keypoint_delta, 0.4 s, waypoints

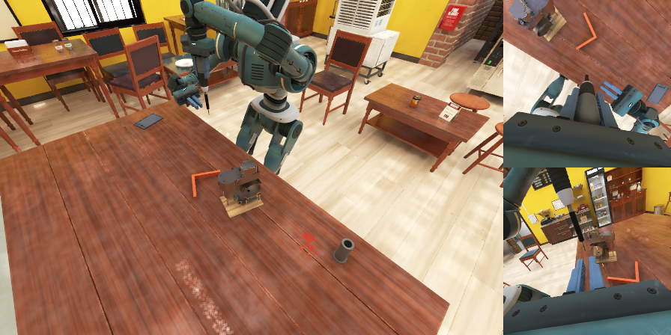R -233 499 904, 65 14 -75, -76 8 -64, 10. L -181 336 847, 0 100 -1, -88 1 47, 30. Base. Camera 766, 0 70 72, 100 -1 0

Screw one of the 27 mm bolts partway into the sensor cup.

R438508540489538499480563508 L555502432527499490470500511 B500500500
